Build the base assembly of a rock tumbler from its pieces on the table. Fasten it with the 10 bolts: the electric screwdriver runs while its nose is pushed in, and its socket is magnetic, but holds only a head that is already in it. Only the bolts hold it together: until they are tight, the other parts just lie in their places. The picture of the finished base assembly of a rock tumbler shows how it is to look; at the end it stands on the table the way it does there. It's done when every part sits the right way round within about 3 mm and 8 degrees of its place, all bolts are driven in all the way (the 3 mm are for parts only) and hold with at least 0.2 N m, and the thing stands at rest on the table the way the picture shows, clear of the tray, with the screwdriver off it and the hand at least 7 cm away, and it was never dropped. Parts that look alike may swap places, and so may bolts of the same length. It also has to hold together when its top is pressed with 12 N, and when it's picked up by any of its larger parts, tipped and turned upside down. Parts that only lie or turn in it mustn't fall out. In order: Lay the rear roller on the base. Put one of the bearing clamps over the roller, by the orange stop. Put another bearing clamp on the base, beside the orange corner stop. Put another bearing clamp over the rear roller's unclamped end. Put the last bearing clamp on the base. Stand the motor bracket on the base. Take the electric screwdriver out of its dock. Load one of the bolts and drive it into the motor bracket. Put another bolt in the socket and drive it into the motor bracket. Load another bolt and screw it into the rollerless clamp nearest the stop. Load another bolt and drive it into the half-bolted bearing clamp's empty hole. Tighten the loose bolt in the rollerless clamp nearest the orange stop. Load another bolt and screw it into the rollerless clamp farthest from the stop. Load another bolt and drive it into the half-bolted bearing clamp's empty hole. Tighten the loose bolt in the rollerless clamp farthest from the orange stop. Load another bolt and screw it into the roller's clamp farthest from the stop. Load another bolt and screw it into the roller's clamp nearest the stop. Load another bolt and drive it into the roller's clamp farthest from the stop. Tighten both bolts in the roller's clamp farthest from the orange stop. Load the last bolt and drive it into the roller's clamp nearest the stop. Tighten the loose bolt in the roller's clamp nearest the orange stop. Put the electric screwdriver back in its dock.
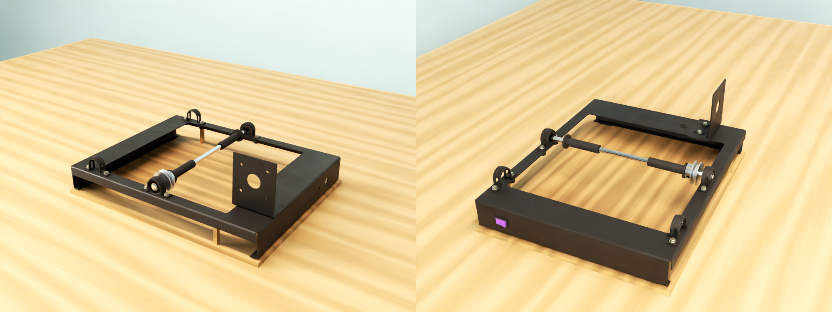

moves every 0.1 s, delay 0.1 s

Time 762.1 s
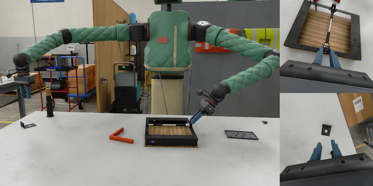C513 R334584568499600500407499538031e361491686 L564608528436576503504500600021e703529591

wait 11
L501499501
L502501501
L502503501
L503503501
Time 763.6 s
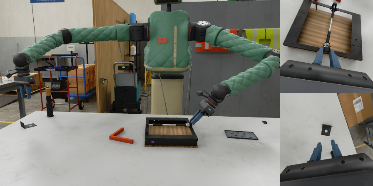C513 R334584568499600500407499538031e361491686 L564609528436576503504500600021e703530591

L502503500
L502503500
L501503501
L501503501
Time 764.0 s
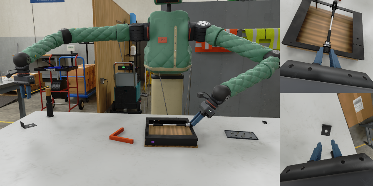C513 R334584568499600500407499538031e361491686 L564610527436576503504500600021e703531591

L501503501
L501502501
L501502501
L501504501500500499500
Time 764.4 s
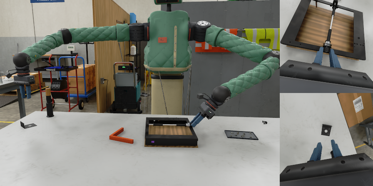C513 R334584568499600500407499538031e361491686 L564611527435576503504500600021e703531591

L501505500
L501507500
L501499500500500500500
hold
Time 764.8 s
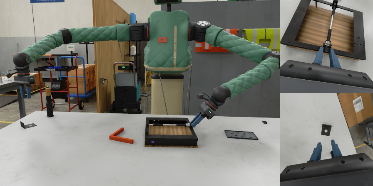C513 R334584568499600500407499538031e361491686 L564612527435576503505500600021e702532591

hold
hold
hold
hold
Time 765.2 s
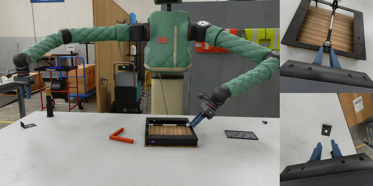C513 R334584568499600500407499538031e361491686 L564611527435576503505500600021e703532591

hold
hold
L500500502500500499500
hold
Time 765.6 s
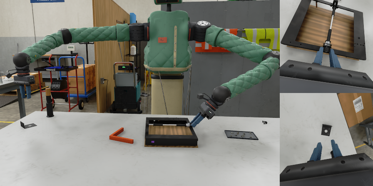C513 R334584568499600500407499538031e361491686 L564611527436577503505500600021e702531591

hold
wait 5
L500501503
hold
L500500503
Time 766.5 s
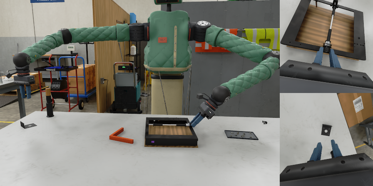C513 R334584568499600500407499538031e361491686 L564611528436577503504500600021e702531591

hold
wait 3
L500500501500500500514
L500500501500500500510
hold
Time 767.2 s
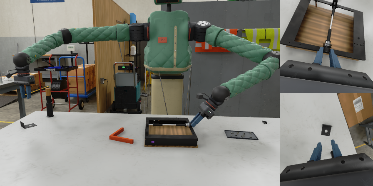C513 R334584568499600500407499538031e361491686 L564611528436577503504500600025e702531591

hold
L501499501
hold
hold
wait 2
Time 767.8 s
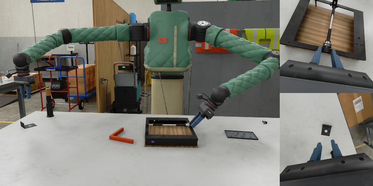C513 R334584568499600500407499538031e361491686 L564612528436577503505500600031e702531591

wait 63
R501498501500500500507
R502495502499501502500 L503492501
R502492502496503504532 L506482501
R503491503495504504500 L509475500501500500500
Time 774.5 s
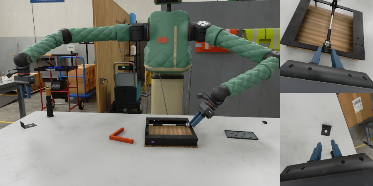C513 R334583568496600498408497540031e360491688 L565609528436577503504500600031e704530592

R503494503497502502539 L511473501502499500500
R502501502497503503500 L519477505507493500500e511488505
R501509500494505506500 L531486510514486501500
R499517500489508509500 L540494515519481501500
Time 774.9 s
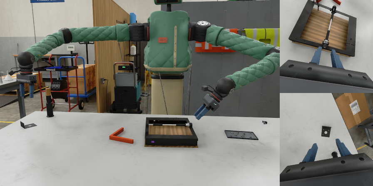C513 R335584568490599492411494545070e360490692 L573600529436576504494489599031e711525596

R498524499484511512500 L547498518522478500500e525488525
R498527499481513514500 L548498519522478500500
R498529498480513514500 L548498520523478499500
R498528497479512513500 L547499520523478499500
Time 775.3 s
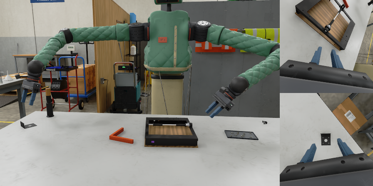C513 R333595567468591472422491562070e360491697 L593600536435575508463459584031e723519609

R498528497479511511500 L547499519523478499500
R500522498482509509500 L547499519523478499500e519485526
R500516499486506506500 L549499519524478499500
R501507500491503504500 L549498518524479498500
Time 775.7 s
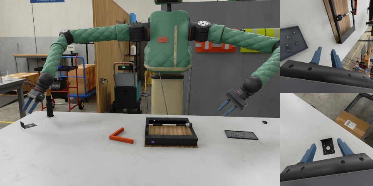C513 R332606566452576456432499573070e360493696 L614600543433574511439437549031e733511622

R501502501 L549498518524479498500
L549498518523479498500
L549499518523479498500
R500498501 L549499518524480497500
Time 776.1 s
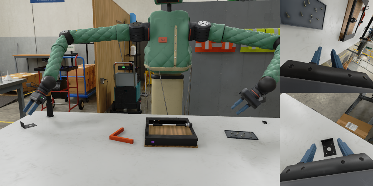C513 R333607566450574454432500574070e360494696 L635600550432572515428431504031e740505635

L549499517524480497500
L548499518524479497500
L547499518524479496500
L547499518524480496500
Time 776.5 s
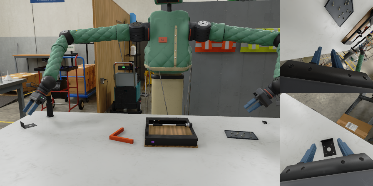C513 R332607566450574454432500574070e360494696 L656601557431570519430442459031e745499646

L549499518525480496500
L547501517524481496500
L544504516523482496500
L537509514521483496500
